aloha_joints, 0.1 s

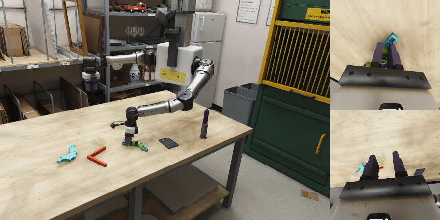R joints 79 49 -68 90 -97 104 148, 571 -328 272, 0 0 -100, -94 34 0, 36. L joints 69 7 -86 55 69 -72 -4, 643 19 36, 12 -7 -99, -80 -59 -6, 16. Torso joints 312. Base. Camera 1755 842 834, -81 -43 -39, -49 87 7
[1.206, 0.129, -1.501, 0.968, 1.203, -1.253, -0.070, 0.17, 1.382, 0.863, -1.188, 1.569, -1.697, 1.810, 2.589, 0.39, 0.312, 0.000, 0.000, 0.000]

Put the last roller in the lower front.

[1.198, 0.124, -1.478, 0.936, 1.240, -1.252, -0.111, 0.00, 1.383, 0.863, -1.188, 1.569, -1.697, 1.810, 2.588, 0.39, 0.312, 0.000, 0.000, 0.000]
